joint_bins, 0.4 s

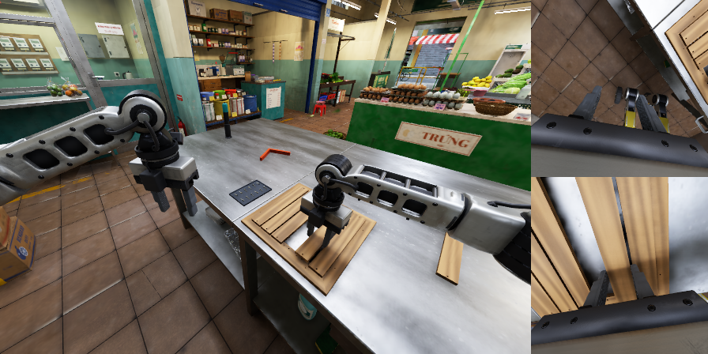R joints 78 20 -83 84 -101 91 -82, 479 -61 804, 0 0 -100, -57 -82 0, 38. L joints 80 61 -64 114 -87 108 -128, 390 270 932, 0 0 -100, 0 -100 0, 60. Torso joints 316. Base. Head 11 33. Camera 128 17 1210, 83 16 -54, 19 -98 0

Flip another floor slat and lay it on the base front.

126 128 127 127 126 126 128 0 128 128 128 128 128 128 128 140 128 128 128 128 128 128
